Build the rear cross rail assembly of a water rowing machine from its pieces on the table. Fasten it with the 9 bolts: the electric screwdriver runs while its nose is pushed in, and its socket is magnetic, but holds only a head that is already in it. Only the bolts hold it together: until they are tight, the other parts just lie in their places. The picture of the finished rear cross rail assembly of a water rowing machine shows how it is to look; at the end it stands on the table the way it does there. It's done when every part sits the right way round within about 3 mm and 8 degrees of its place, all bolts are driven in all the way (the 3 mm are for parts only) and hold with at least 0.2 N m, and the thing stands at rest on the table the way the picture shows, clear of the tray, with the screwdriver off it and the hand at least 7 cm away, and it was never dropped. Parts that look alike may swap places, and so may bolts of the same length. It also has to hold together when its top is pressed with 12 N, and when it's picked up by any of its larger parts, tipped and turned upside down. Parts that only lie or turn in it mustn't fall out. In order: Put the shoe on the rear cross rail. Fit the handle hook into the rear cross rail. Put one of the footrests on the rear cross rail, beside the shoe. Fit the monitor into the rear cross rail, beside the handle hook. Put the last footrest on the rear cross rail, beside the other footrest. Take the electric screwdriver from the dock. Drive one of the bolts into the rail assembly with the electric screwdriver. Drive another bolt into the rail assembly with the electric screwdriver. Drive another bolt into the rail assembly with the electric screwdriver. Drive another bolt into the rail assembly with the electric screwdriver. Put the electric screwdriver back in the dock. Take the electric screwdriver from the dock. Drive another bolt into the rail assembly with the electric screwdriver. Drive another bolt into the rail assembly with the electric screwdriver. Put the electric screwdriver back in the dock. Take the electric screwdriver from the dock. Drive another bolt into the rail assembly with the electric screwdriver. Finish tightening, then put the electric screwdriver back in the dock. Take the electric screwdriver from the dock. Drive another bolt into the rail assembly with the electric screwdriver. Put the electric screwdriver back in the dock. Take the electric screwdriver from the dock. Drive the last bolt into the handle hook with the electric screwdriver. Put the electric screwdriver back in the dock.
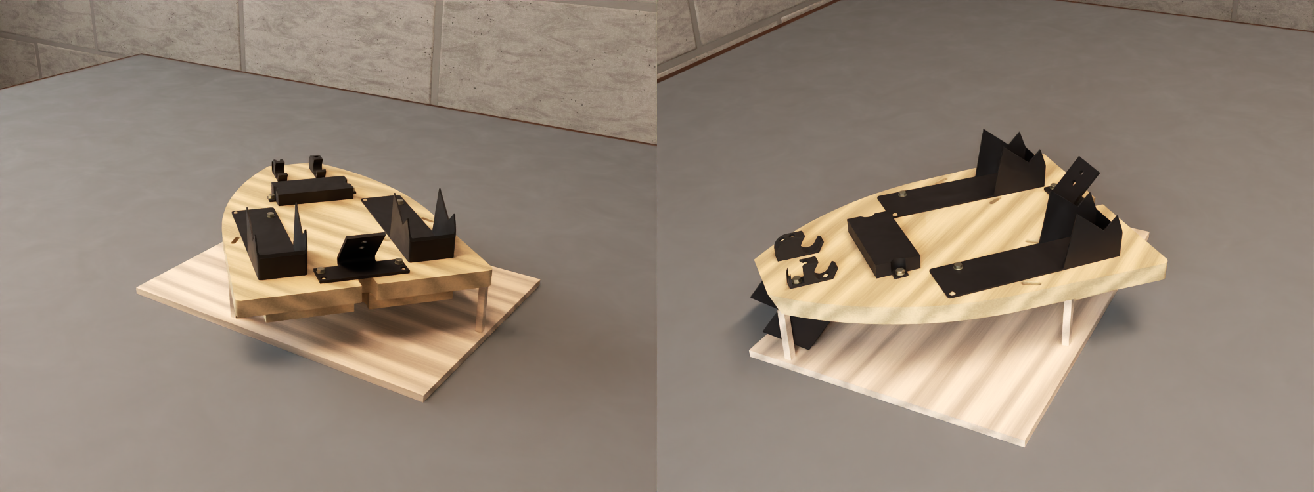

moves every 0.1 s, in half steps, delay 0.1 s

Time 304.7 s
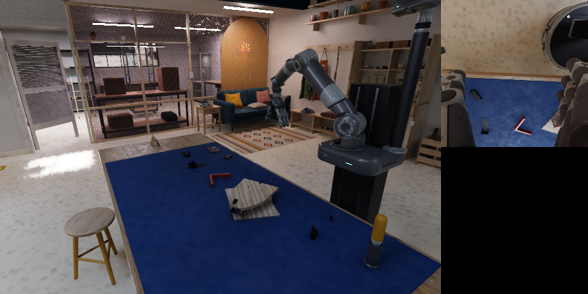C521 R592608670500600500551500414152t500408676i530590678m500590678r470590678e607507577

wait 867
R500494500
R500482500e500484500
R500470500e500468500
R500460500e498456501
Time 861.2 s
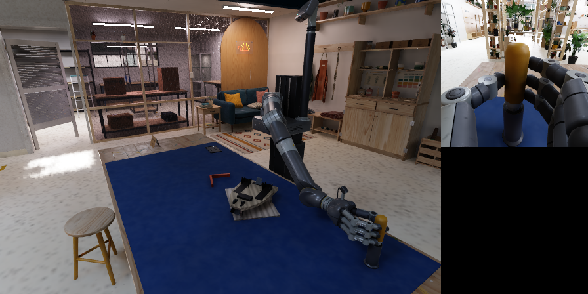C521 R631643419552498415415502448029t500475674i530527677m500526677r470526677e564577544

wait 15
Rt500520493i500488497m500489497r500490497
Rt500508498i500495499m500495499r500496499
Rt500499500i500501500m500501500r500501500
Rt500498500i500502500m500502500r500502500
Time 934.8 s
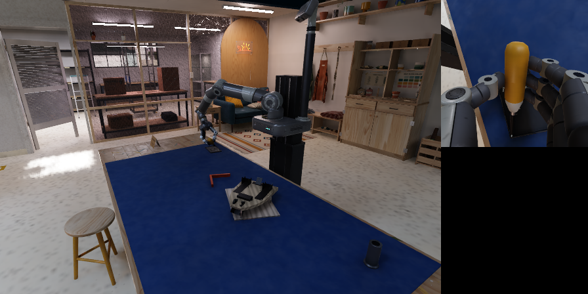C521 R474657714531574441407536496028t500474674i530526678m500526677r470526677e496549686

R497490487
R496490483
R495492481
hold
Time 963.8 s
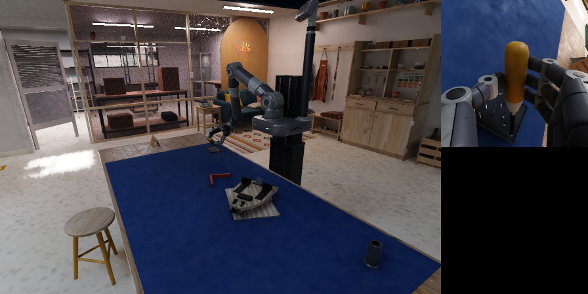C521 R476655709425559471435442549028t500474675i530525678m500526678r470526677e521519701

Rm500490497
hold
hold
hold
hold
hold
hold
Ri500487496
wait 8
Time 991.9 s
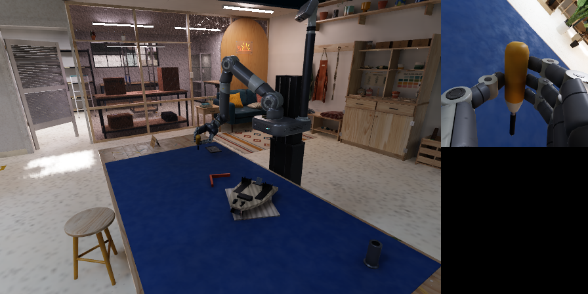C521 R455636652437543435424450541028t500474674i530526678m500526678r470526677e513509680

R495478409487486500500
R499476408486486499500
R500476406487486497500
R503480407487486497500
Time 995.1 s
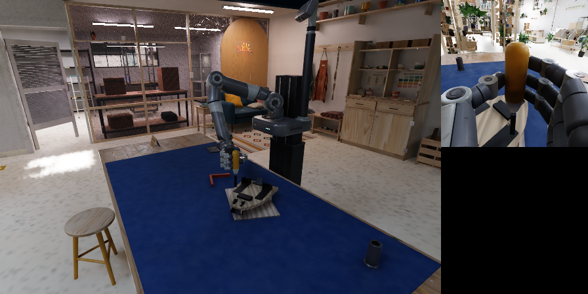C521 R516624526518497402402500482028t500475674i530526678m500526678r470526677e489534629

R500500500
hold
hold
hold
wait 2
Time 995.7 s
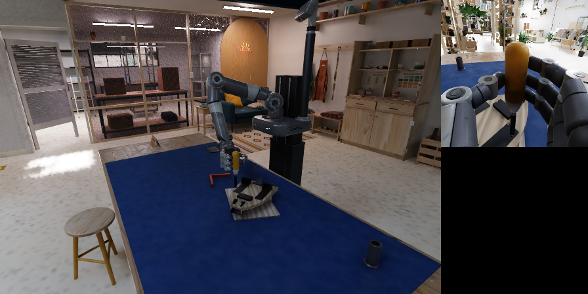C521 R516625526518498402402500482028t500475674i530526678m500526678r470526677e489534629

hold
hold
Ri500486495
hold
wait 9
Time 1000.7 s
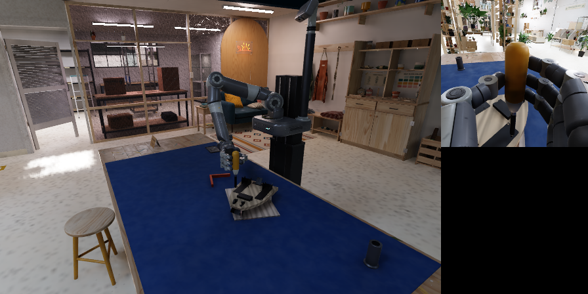C521 R516625526518498402402500482028t500475674i530526678m500526678r470526677e489534629

hold
hold
hold
hold
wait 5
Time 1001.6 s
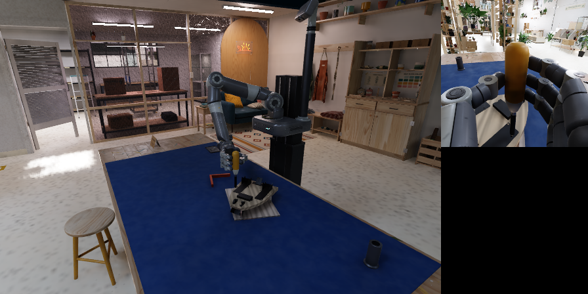C521 R516625526518498402402500482028t500475674i530526678m500526678r470526677e489534629

hold
hold
hold
hold
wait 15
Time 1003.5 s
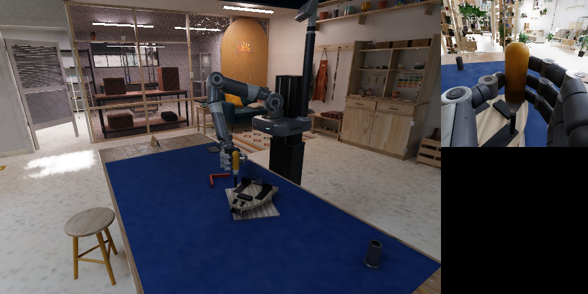C521 R516625526518498402402500482028t500475674i530526678m500526678r470526677e489534629

hold
hold
hold
hold
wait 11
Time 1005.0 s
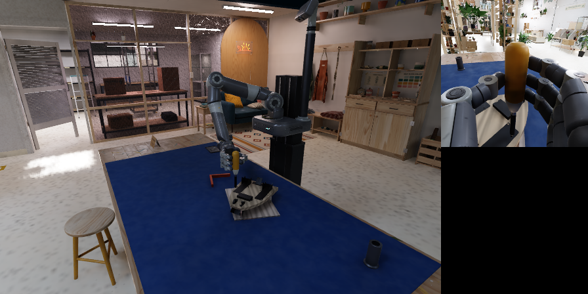C521 R516625526518498402402500482028t500475674i530526678m500526678r470526677e489534629

hold
hold
hold
hold
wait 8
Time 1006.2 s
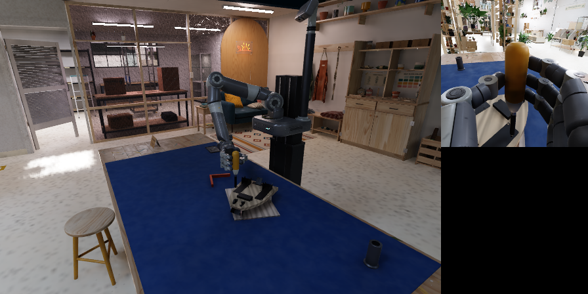C521 R516625526518498402402500482028t500475674i530526678m500526678r470526677e489534629

hold
hold
hold
hold
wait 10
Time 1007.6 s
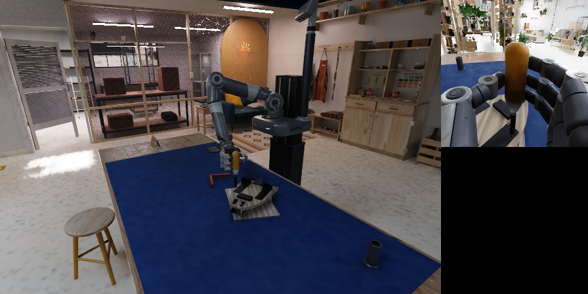C521 R516625526518498402402500482028t500475674i530526678m500526678r470526677e489534629

hold
R500502500
R500504500
R500504500499498498500
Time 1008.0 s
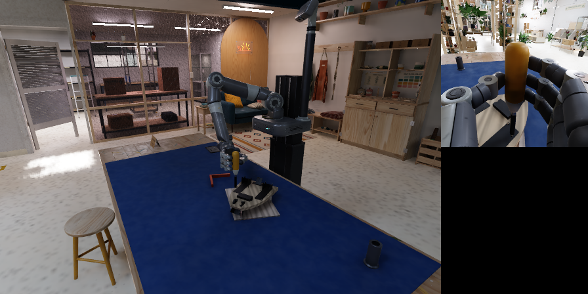C521 R516625526518498402402500482028t500475674i530526678m500526678r470526677e488535629

R500504500
R499504498
R500502497
R503502497
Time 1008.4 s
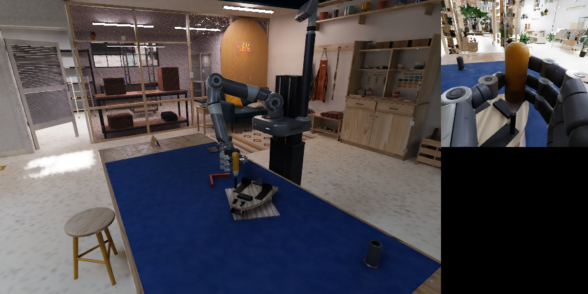C521 R516626525519497402402500481028t500475674i530526678m500526678r470526677e488536628

hold
R500500500
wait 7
R500502500
hold
R501504502
R501506502
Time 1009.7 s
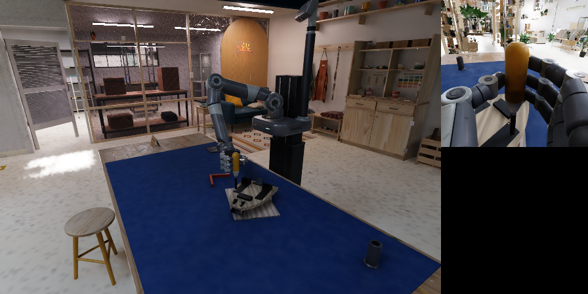C521 R516627525519497402402500481028t500475674i530526678m500526678r470526677e488537628

hold
R500504500
hold
R500504500
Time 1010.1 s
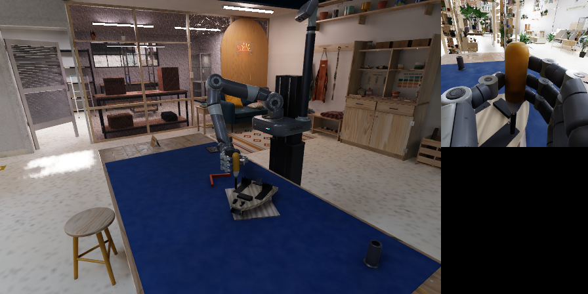C521 R516627525519497402402500481028t500475674i530526677m500526678r470526678e488537628

R500506500
hold
hold
Rr500486496
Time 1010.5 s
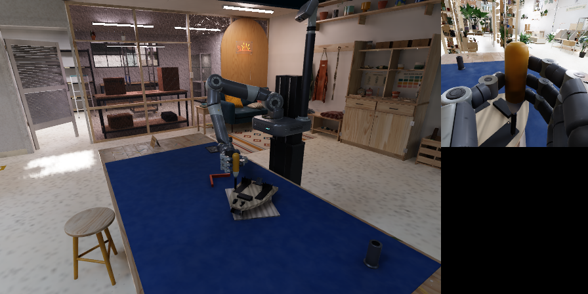C521 R516627525519497402402500481028t500475674i530525677m500526678r470526678e487538628

R502506499502500499500
hold
hold
R500504500
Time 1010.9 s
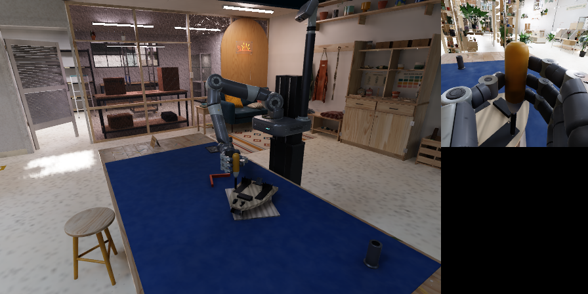C521 R516628525519498402402500481028t500475674i530526677m500526678r470526678e488538628

hold
hold
hold
Re496508514
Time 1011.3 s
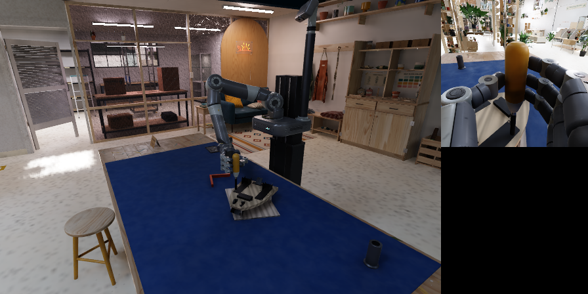C521 R516628525519497402402500481028t500475674i530526677m500526678r470526678e488538628

hold
hold
hold
hold
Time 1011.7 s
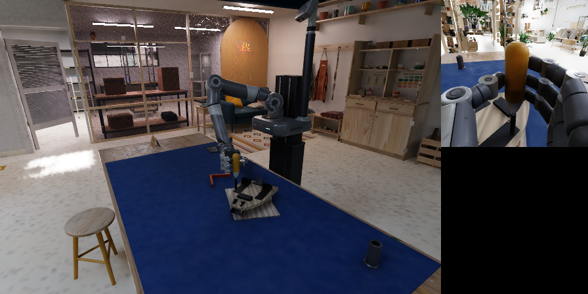C521 R516628525519497402402500481028t500475674i530526677m500526678r470526678e487539629

hold
hold
hold
hold
Rt500521492
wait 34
Ri500487496
hold
hold
hold
hold
hold
hold
hold
hold
hold
hold
hold
Rm500488497
hold
hold
hold
hold
hold
hold
hold
hold
hold
hold
hold
hold
hold
hold
hold
Rm500488496
hold
hold
R502504499
R502506499
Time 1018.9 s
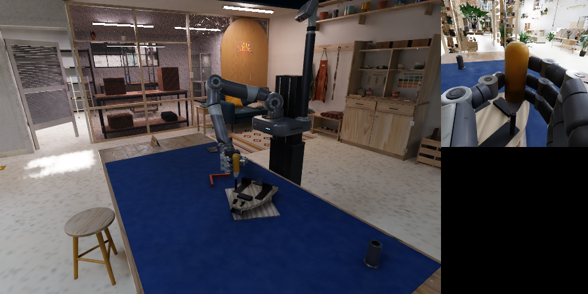C521 R516628525519497402402500481028t500475674i530526678m500526678r470526678e487539630

R500504497
R500504497
R502506499
hold
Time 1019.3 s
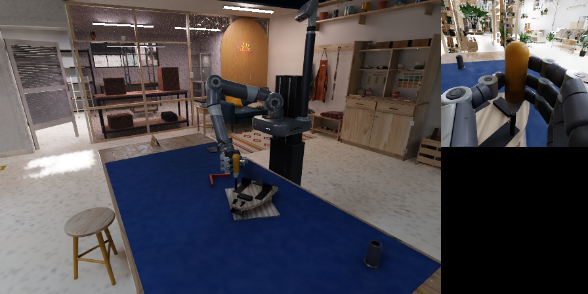C521 R516628525519497402402500481028t500475674i530526678m500526678r470526678e487539629

hold
hold
R500506500
hold
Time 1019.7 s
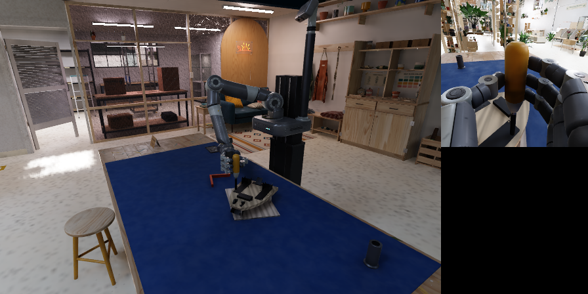C521 R516629525519497402402500481028t500475674i530526678m500526678r470526678e487539629

hold
R499506498
hold
hold
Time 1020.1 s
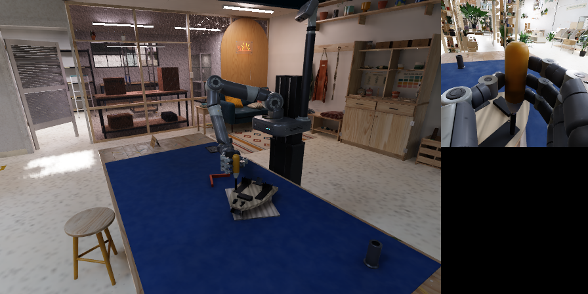C521 R516629525519497402402500481028t500475674i530526678m500526678r470526678e487540629

R502506499
hold
hold
hold
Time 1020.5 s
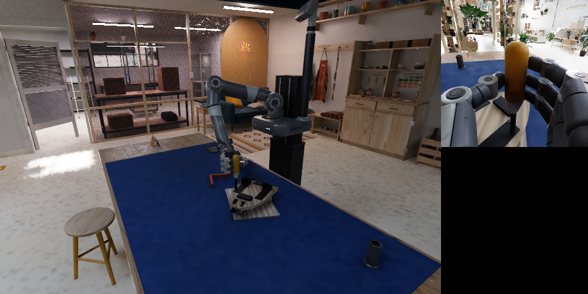C521 R516629525519497402402500481028t500475674i530526678m500526678r470526678e487540629

R500506500
hold
hold
hold
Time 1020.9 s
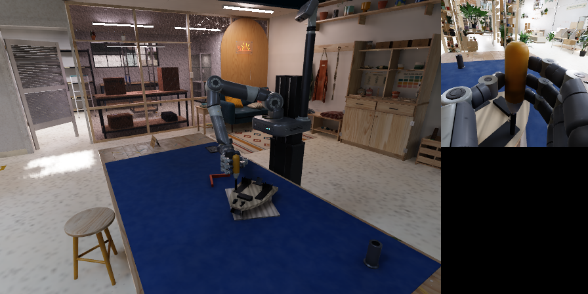C521 R516629525519497402402500481028t500475674i530526678m500526678r470526678e487540629

hold
Re494516521
hold
hold
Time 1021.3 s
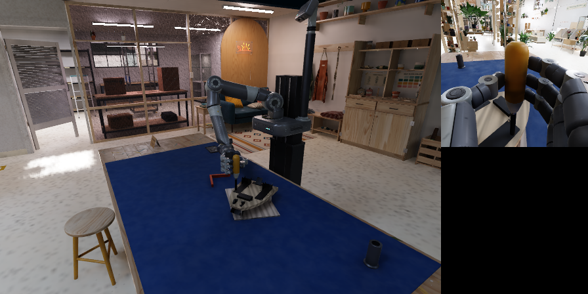C521 R516629525519497402402500481028t500475674i530526678m500526678r470526677e486541632

hold
hold
hold
hold
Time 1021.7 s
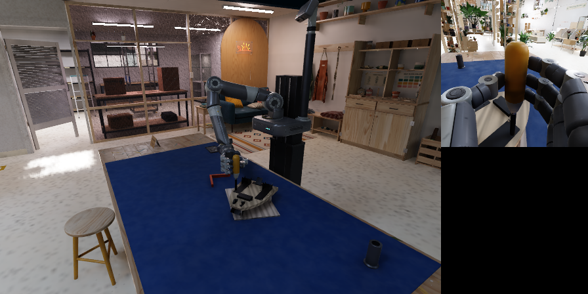C521 R516629525519497402402500481028t500475674i530526678m500526678r470526678e486541632

R500506500
hold
R500506500
hold
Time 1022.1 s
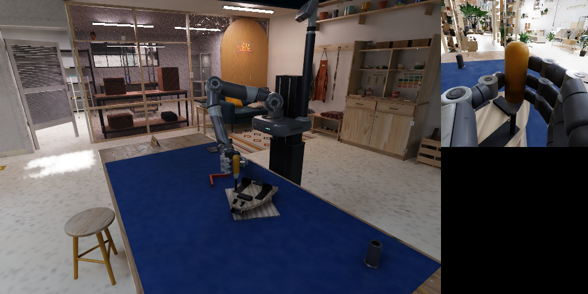C521 R516630525519497402402500481028t500475674i530526678m500526678r470526678e486541632

hold
R500506500
hold
Rt500520493i500485495r500485495
